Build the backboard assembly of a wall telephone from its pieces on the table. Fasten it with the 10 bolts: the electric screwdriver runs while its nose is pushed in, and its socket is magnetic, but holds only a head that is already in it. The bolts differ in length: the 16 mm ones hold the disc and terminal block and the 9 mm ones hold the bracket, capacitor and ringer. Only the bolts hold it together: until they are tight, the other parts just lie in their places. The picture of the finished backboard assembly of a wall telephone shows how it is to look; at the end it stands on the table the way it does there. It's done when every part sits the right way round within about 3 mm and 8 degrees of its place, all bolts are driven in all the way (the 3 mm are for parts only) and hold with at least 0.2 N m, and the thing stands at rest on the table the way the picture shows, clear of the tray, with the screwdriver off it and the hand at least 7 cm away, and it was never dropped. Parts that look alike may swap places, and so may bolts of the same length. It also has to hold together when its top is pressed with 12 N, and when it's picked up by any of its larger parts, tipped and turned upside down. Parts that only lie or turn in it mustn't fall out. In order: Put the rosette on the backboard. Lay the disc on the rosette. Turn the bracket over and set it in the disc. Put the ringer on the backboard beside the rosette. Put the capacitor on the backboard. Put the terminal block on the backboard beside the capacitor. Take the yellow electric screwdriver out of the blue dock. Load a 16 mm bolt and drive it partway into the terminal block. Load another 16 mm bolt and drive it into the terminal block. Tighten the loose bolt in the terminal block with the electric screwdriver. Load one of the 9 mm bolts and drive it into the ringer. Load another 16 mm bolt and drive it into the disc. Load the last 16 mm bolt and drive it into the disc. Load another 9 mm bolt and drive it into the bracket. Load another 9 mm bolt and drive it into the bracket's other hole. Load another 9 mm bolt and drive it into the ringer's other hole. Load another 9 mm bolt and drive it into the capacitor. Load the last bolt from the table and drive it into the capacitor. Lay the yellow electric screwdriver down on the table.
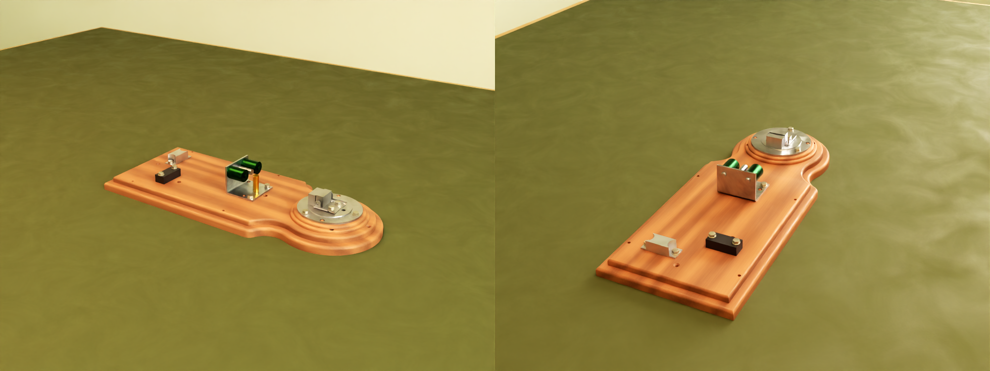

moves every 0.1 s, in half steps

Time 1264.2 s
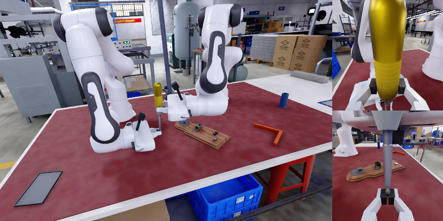C526 R487606414596500527527500404003e419492436 L485574414400496499499500600033e567490493

L498490498
L496494498
L494498498
L494504500
L496506500500500502500
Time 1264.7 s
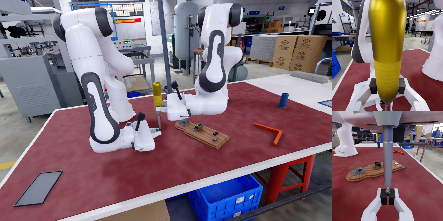C526 R486606414596500527527500404003e419492436 L484574414400496499499499600033e567490493

L498508500
L500506500
L500506500
L500508500
L500508500
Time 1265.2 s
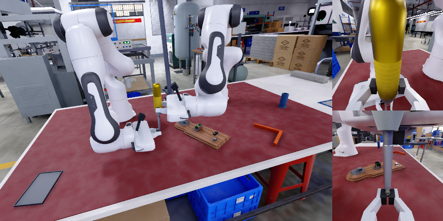C526 R486606414596500527527501404003e419493436 L484575414400496499499499600033e566491492

hold
L500504500
L500502500
L500500500
L500500500
L500500500
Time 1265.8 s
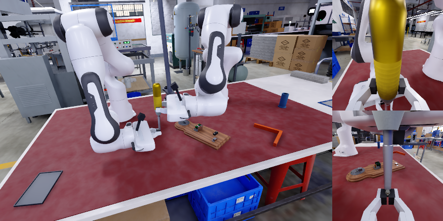C526 R487606414596500527527500404003e419493436 L484574414400496499499499600033e567491492

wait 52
R500498500500500500514
R500498500500500500512
hold
hold
R500500500
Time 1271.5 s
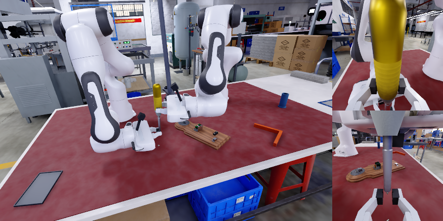C526 R487605414596500527527500404015e419492437 L484575414400496499499499600033e566491492

hold
hold
hold
hold
hold
